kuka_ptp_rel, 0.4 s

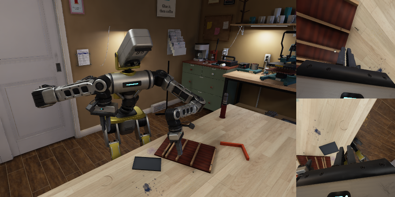R joints 97 55 -77 114 -79 105 96, 386 -223 255, 0 0 -100, -57 -82 0, 11. L joints 60 33 -71 106 -131 98 -71, 461 135 69, 27 12 -96, 68 -72 10, 6. Torso joints 368. Base. Camera 1121 -346 679, -85 38 -36, 41 91 0

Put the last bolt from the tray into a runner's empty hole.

R: PTP_REL {A1 0.34, A2 -0.13, A3 0.17, A4 -0.25, A5 0.34, A6 0.36, A7 -0.01}
L: PTP_REL {A1 10.00, A2 1.50, A3 -20.73, A4 2.39, A5 -14.14, A6 0.98, A7 5.51}
L: GRIP(0.2)
SET_torso({t1 -3.1})
